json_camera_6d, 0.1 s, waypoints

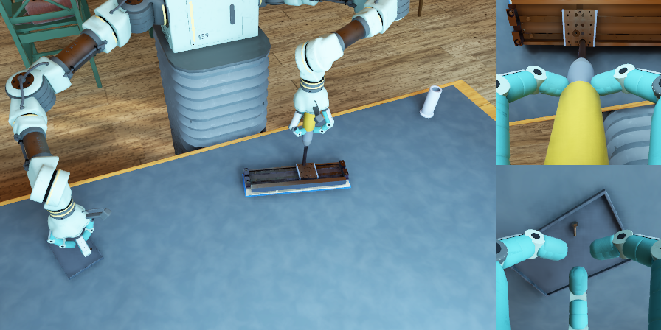R -430 207 1103, 0 68 73, -36 68 -64, 24, tips 0 -20 132, 18 10 133, -17 10 132. L 171 -98 1198, 5 69 72, -81 45 -38, 24, tips 0 21 131, 15 -9 132, -18 -10 131. Base. Camera 986, 0 -68 -73
{"right": {"position": [-0.430, 0.207, 1.103], "rotation": [0.932, 0.262, -0.249, -0.361, 0.681, -0.637], "gripper": 0.024, "thumb": [0.000, -0.020, 0.132], "index": [0.018, 0.010, 0.133], "middle": [-0.017, 0.010, 0.132]}, "left": {"position": [0.171, -0.098, 1.198], "rotation": [0.590, 0.560, -0.581, -0.806, 0.454, -0.381], "gripper": 0.024, "thumb": [0.000, 0.021, 0.131], "index": [0.015, -0.009, 0.132], "middle": [-0.018, -0.010, 0.131]}, "base": [0.000, 0.000, 0.000]}

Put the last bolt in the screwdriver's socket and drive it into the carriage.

{"right": {"position": [-0.428, 0.223, 1.126], "rotation": [0.933, 0.253, -0.254, -0.358, 0.688, -0.631], "gripper": 0.009, "thumb": [0.000, -0.014, 0.129], "index": [0.009, 0.005, 0.127], "middle": [-0.009, 0.005, 0.127]}, "left": {"position": [0.172, -0.095, 1.202], "rotation": [0.590, 0.552, -0.590, -0.806, 0.450, -0.385], "gripper": 0.010, "thumb": [0.001, 0.007, 0.122], "index": [-0.003, 0.002, 0.117], "middle": [-0.001, -0.001, 0.118]}, "base": [0.000, 0.000, 0.000]}
